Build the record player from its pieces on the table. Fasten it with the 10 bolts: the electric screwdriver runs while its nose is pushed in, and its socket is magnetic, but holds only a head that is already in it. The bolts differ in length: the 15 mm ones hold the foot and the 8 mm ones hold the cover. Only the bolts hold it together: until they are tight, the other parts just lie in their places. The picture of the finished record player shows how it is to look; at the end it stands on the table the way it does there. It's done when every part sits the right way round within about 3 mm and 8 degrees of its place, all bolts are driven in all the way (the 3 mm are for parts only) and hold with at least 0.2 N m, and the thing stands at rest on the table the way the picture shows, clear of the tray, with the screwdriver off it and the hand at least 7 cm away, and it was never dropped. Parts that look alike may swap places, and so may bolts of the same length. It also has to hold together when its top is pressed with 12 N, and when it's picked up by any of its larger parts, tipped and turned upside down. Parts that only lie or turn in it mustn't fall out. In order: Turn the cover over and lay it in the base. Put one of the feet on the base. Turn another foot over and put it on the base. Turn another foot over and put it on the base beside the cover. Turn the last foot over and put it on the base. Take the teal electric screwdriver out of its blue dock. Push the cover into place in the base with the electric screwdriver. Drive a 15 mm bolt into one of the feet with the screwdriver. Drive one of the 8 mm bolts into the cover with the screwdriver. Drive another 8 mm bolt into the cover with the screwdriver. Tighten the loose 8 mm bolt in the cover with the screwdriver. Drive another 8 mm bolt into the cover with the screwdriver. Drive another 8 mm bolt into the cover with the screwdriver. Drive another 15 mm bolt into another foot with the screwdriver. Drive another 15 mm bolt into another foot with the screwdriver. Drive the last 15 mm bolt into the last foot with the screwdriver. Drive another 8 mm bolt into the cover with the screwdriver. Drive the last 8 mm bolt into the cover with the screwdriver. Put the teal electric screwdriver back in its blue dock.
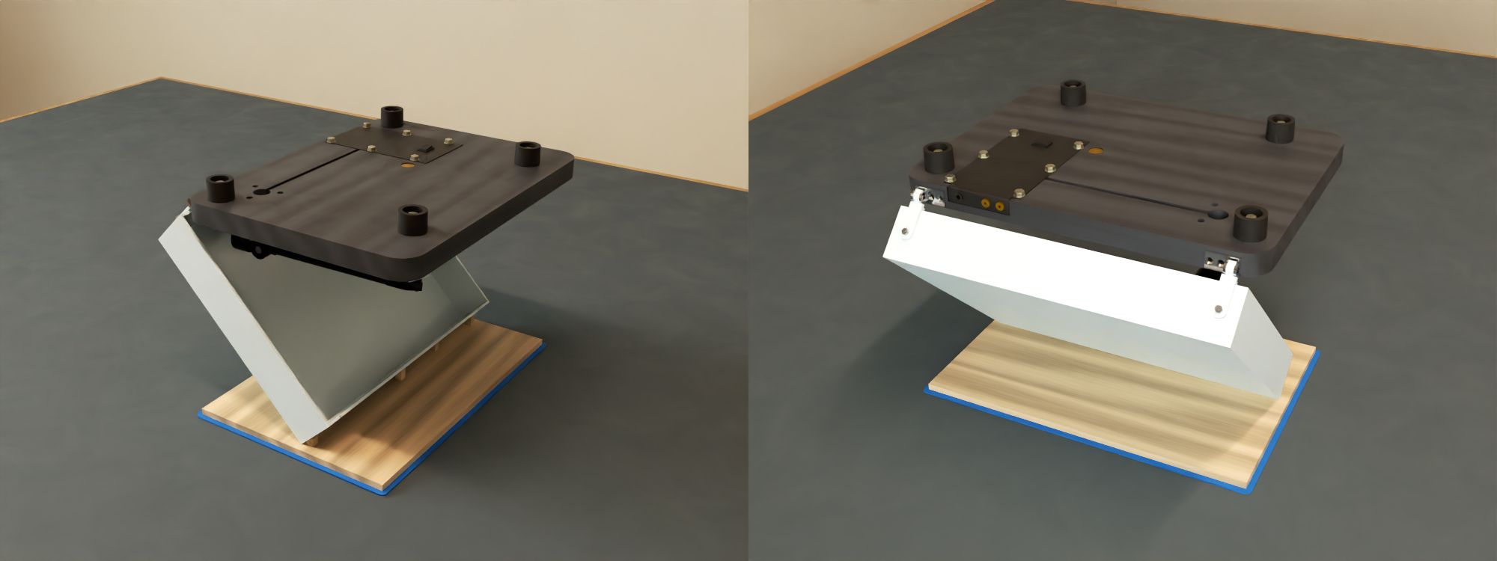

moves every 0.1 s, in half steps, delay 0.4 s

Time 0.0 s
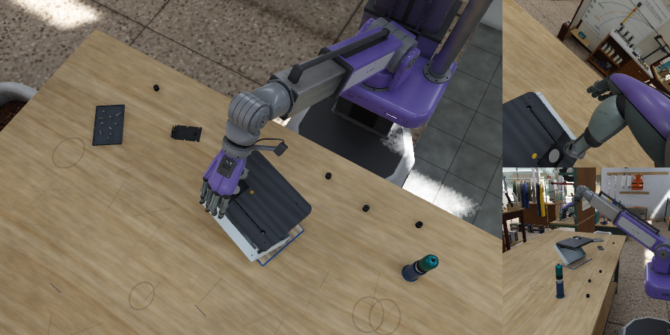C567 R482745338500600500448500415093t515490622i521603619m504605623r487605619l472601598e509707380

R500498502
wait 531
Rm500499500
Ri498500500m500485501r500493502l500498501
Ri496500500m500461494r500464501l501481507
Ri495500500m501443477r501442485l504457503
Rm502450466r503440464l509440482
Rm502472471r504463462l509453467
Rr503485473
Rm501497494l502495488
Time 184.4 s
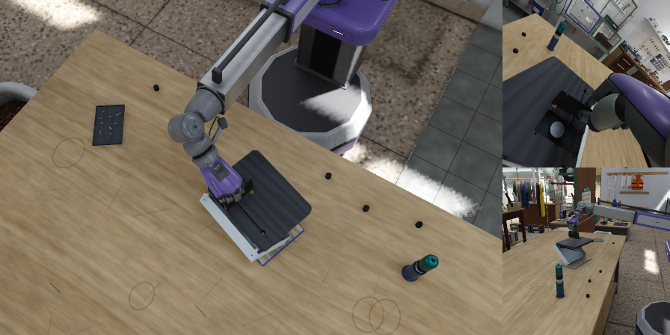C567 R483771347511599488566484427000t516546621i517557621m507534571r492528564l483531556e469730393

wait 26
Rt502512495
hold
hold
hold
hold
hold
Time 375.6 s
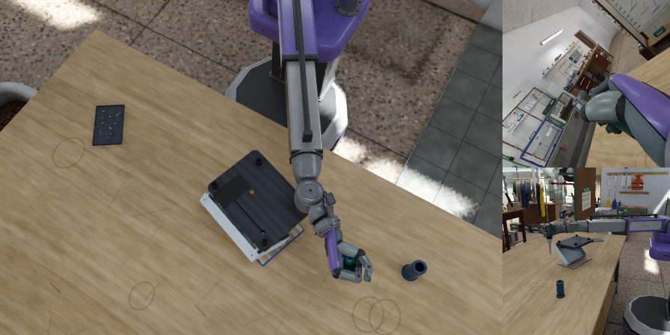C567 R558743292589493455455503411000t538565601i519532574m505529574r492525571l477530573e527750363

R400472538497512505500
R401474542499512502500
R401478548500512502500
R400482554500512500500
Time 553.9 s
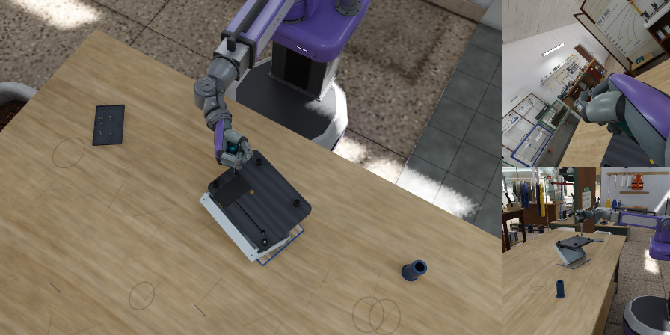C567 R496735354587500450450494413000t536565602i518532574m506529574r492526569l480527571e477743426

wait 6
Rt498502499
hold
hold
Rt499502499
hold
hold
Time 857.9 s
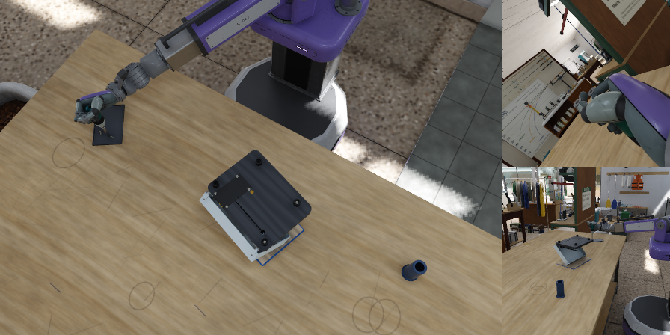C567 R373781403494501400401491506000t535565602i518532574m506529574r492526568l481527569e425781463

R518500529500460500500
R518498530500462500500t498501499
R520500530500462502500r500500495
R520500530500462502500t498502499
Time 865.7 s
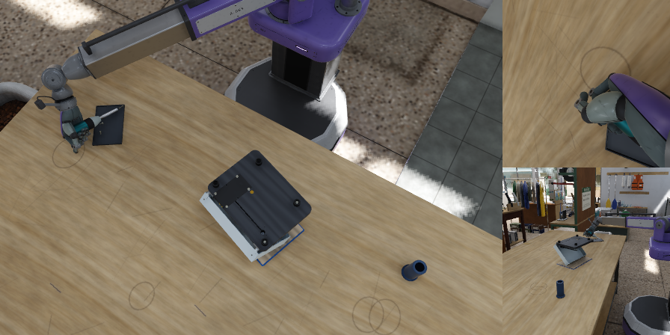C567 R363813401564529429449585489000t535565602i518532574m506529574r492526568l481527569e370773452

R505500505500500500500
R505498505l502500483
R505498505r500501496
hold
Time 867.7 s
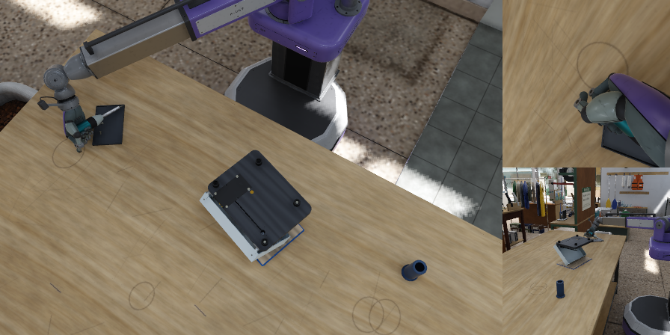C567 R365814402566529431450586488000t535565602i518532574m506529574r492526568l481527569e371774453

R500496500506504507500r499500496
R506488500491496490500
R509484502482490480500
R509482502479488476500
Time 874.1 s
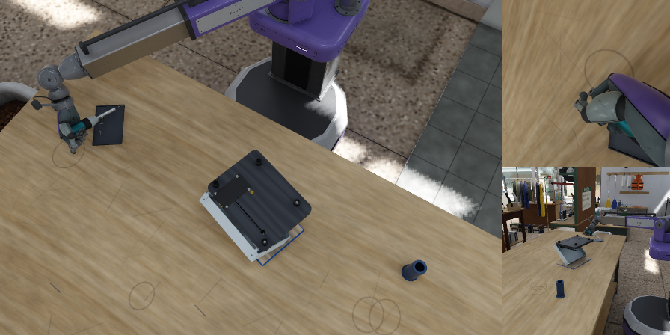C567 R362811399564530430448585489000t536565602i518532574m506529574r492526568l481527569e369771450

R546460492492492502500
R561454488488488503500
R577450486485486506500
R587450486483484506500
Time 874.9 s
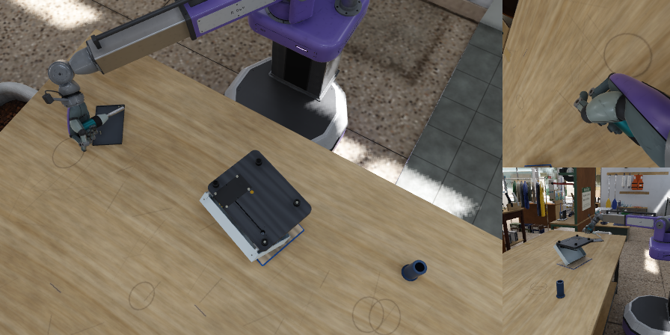C567 R377799396569526433446581476000t536566601i518532574m506529574r492526568l481527569e380764450

R602448488479482505500
R602448486479482505500
R602450486480482503500t498501500
R597448485480482503500
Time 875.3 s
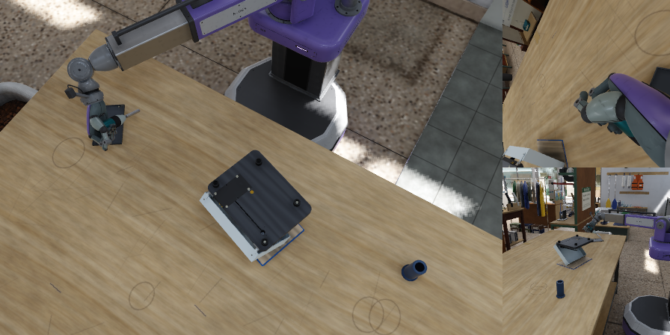C567 R397789393576520438447574459000t536566601i518532574m506529574r492526568l481527569e395760450

R597446483480482503500
R594444482481482505500
R593446482481482505500
R594444482481482505500
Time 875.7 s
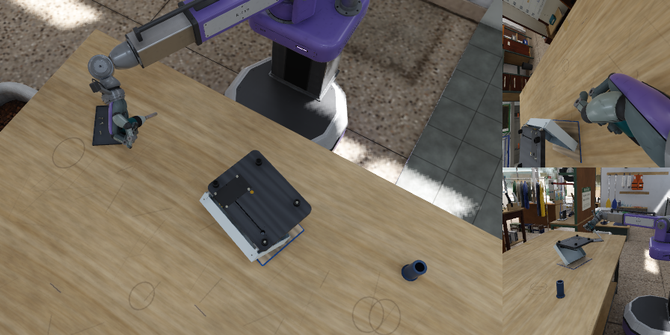C567 R417779390582514445451565443000t535565602i518532574m506529574r492526568l481527569e411756449

R593444482481484505500
R595442484481484505500t499501499
R593442484481482505500
R593440484481482505500t499500500
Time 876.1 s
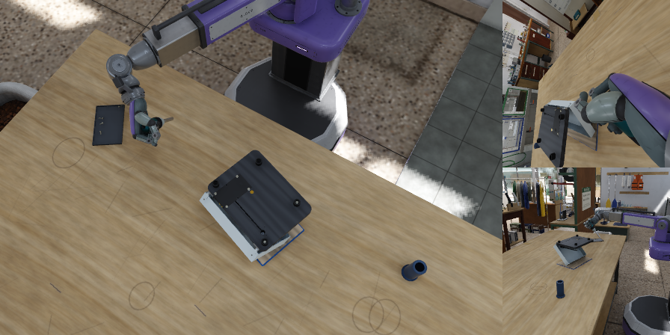C567 R437768386588509454457554428000t535565602i518532574m506529574r492526568l481527569e424752447

R594442486479482505500
R595442486478482504500
R595446484478482504500t498501500
R594450482476482504500
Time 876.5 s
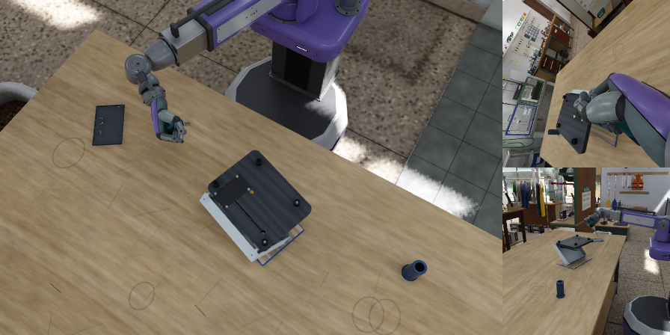C567 R456757382593507463464542417000t535565601i518532574m506529574r492526568l481527569e437747443

R596450481476482504500
R598450481476482504500t498502499
R598452481474482503500r500499497
R595458484474482503500
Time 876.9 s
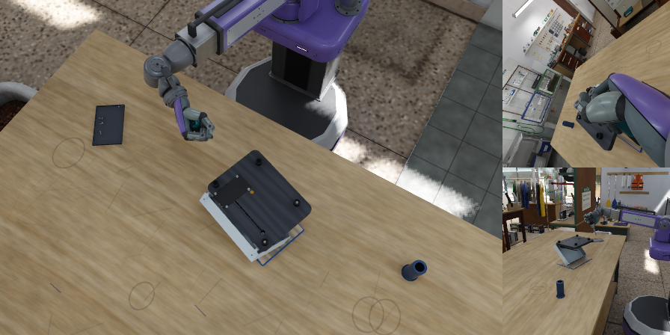C567 R475746379596505474473528408000t535565602i518532574m506529574r492526568l481527569e450742439

R589464483475482500500
R579472486479484499500r500500496
R565480487484488500500
R550488493488492501500t498502499
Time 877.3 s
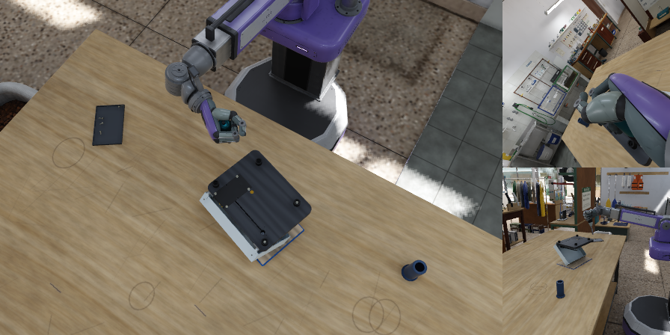C567 R495737375599503486485510402000t535565602i518532574m506529574r492526568l481527569e462739432

R532494496490494501500
R518500499494496500500
R506502500
R502502501t498502499
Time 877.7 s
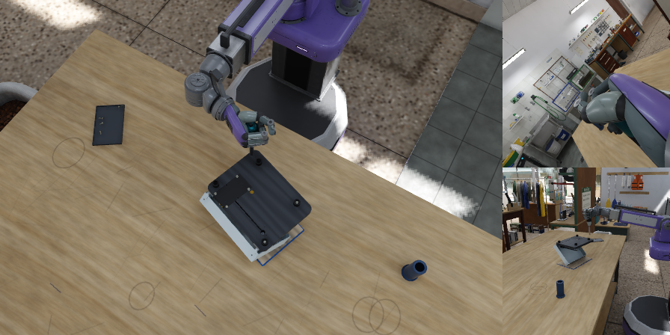C567 R511732372600502495495497400000t535565602i518532574m506529574r492526568l481527569e473739425

Rr500501496
hold
Rt498503499
hold
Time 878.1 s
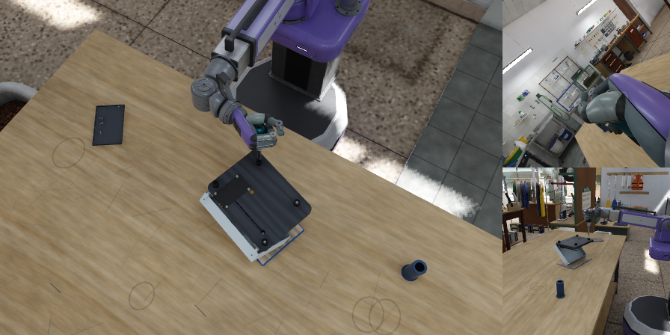C567 R514732372600501498498493400000t535565602i518532574m506529574r492526568l481527569e476740423

hold
hold
Rr499500497
hold
Rt498502499
Rt499500500
hold
Rt500500499
Rr500500496
hold
Rt499501500
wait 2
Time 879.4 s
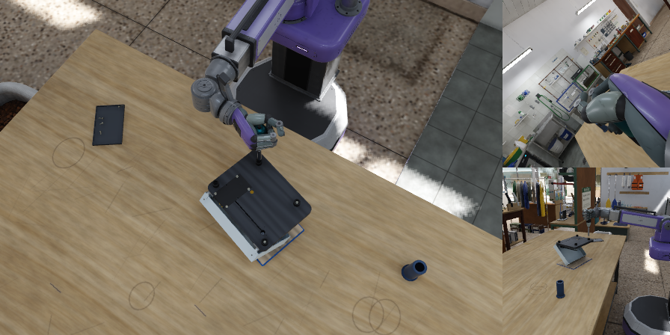C567 R515733372600501497498493400000t535565602i518532574m506529574r491526568l480527569e476740423

Rr500500496
hold
hold
hold
Rr501500497
hold
hold
hold
hold
Rr500500496
hold
Rr499501496
hold
hold
Rr500500496
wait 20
Rr500499497
Rl502500484
hold
hold
hold
Rr499500496
hold
hold
hold
Rr500501496
hold
hold
hold
hold
Rr500500496
hold
hold
hold
hold
hold
hold
hold
hold
Rr501500496
hold
hold
hold
Rr500500496
hold
Rt498501499r499500496
hold
Rt498502499
hold
Rt498502500
Rt499501500l501500484
hold
hold
Rl502500484
Rt499501500
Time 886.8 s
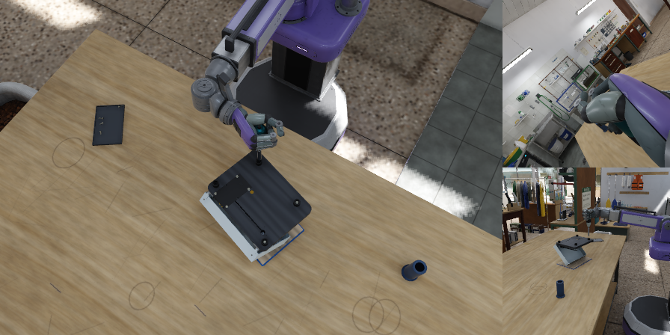C567 R515733372600501497498493400000t535565602i518532574m506529574r491526568l480527569e476740423

hold
hold
Rt499501499
hold
hold
hold
hold
Rr500501497l502500483
hold
hold
hold
hold
Rr500500496
hold
hold
Rl503500483
hold
hold
Rl502500483
hold
hold
hold
hold
Rl502500484
Rr500499496
hold
Rl501500484
hold
Rr500500496
Rl502500484
hold
hold
hold
hold
Rr500501496
hold
hold
Rl502500483
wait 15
Rr499500496
hold
hold
hold
hold
hold
Rr500500496
Rl503500483
hold
R495496505
R489496507499502502500
R475498508498506500500r500500496l502500483
R461504510496510501500
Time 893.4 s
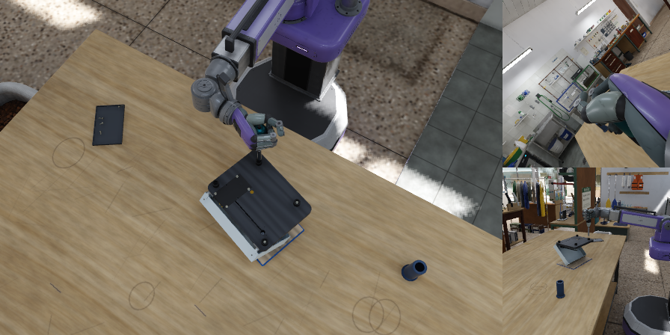C567 R515733372600501497498493400000t535565602i518532574m506529574r491526568l481527569e476740423

R440510515496514501500
R421516520494520501500l502500484
R407520524494524500500
R399524526492528500500
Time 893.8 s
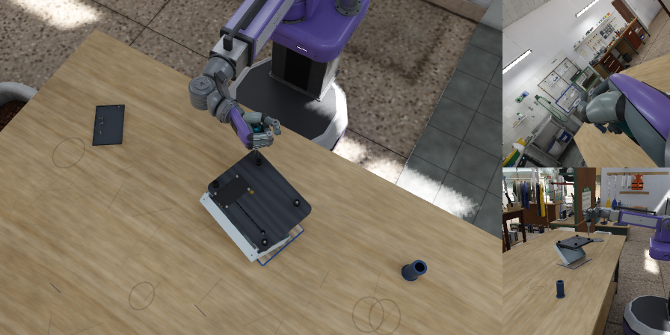C567 R511733373600501495495492400000t535565602i518532574m506529574r491526568l481527569e475740424

R396526529492530502500
R394524531494530501500r501500497
R394524536494530500500
R394524538494532500500
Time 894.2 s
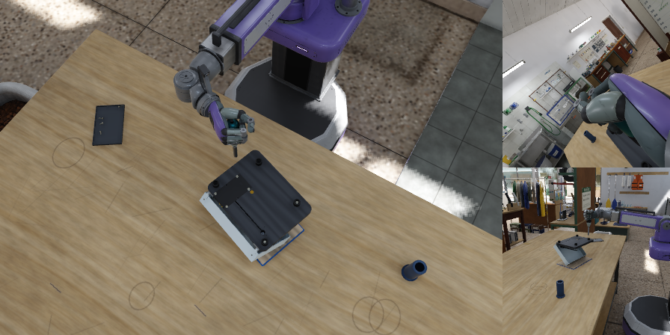C567 R495737376598500481481488403000t535565602i518532574m506529574r492526568l480527569e467744432

R396526537494532500500r500500496
R396528537494532500500
R395530535494534500500
R398532537496534499500
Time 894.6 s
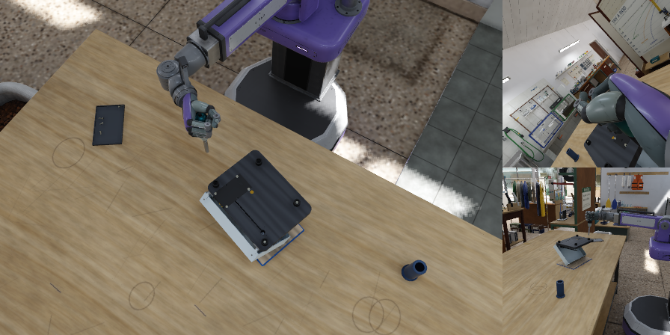C567 R474742381592499461461484409000t535565602i518532574m506529574r492526569l481527569e457750443

R400532538495534497500r499500496
R400532538495534497500l501500484
R401532540496536499500
R405530539498538499500
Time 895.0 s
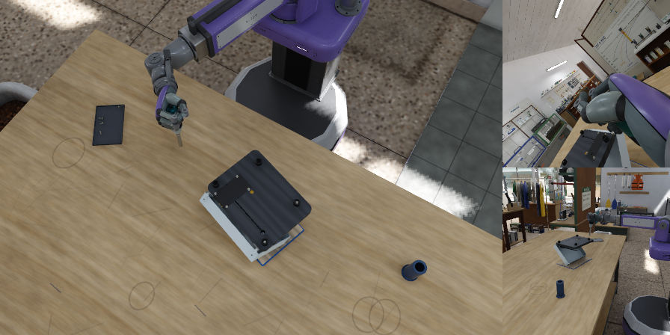C567 R452748388580496441441480422000t535565602i518532574m506529574r492526568l481527569e448757454

R408530542498538499500l502500484
R406530543498540499500
R409530546498540500500
R411528548500542500500r500500496
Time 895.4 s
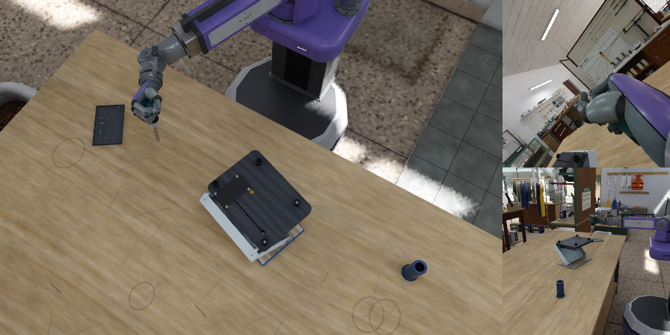C567 R432755395564492424424479438000t535565602i518532574m506529574r491526568l480527569e441764462

R415526549500542498500
R421524545501542498500
R423520547503542497500
R428516548505542497500
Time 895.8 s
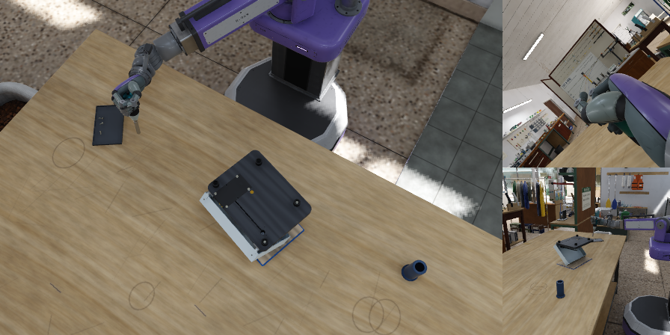C567 R412761403542490410410479461000t535565602i518532574m506529574r491526568l480527569e438771470

R432514550507542494500
R439516551508540492500
R445516549508540490500
R448516548510538489500
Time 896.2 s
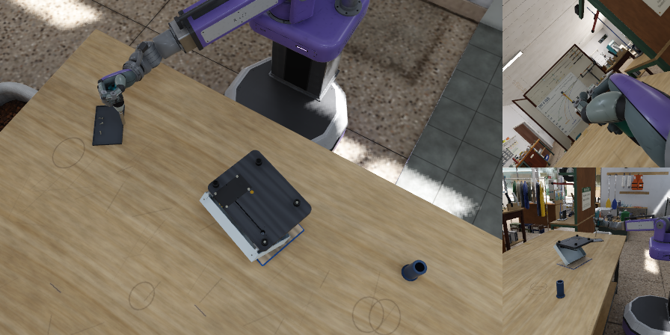C567 R395766412515490402403481487000t535565602i518532574m506529574r491526568l480527569e436775475

R458520544510532489500l503500483
R466524538510526489500
R478524528506520492500
R487522520505514495500r500500496
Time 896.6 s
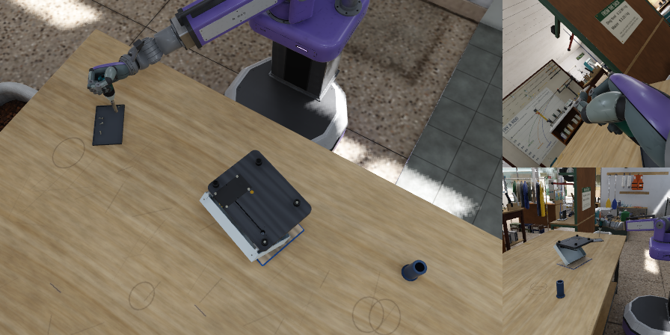C567 R381770423487495401402486513000t535565602i518532574m506529574r491526568l480527569e437775479

R494516510503508497500l502500483
R499512502
hold
hold
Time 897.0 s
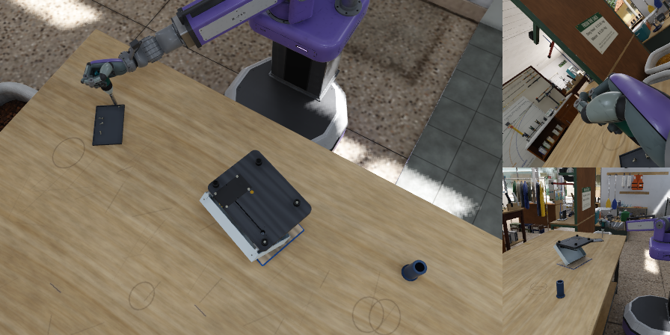C567 R375775430472501404405491528000t535565602i518532574m506529574r492526568l481528569e437775480

hold
R500498502l502500484
hold
hold
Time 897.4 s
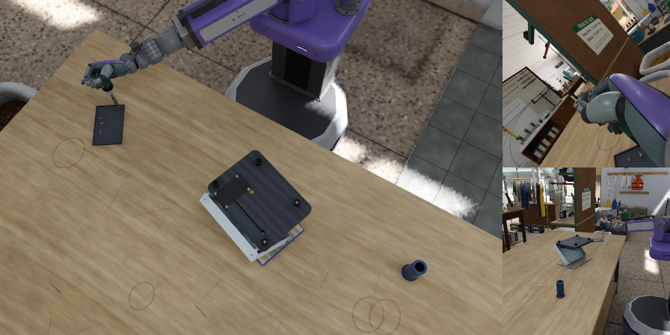C567 R374778431469502405405491530000t535565602i518532574m506529574r492526568l481527569e438777480

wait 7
Rr501501496
Rl501500484
hold
Rr500500496
Rl502500484
Rr499500496
hold
Rl502500483
hold
hold
hold
hold
R502502500
R502508500
R502512500
R500510500
R500508500
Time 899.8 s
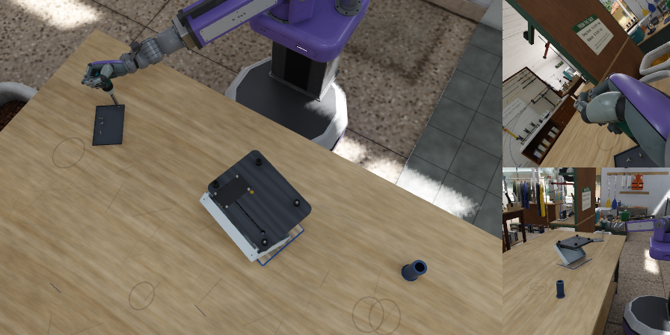C567 R374778431469502405405491530000t535565602i518532574m506529574r492526568l481527569e438777480

hold
R502502500502496500500
R503498495502488500500
R503498489500480500500
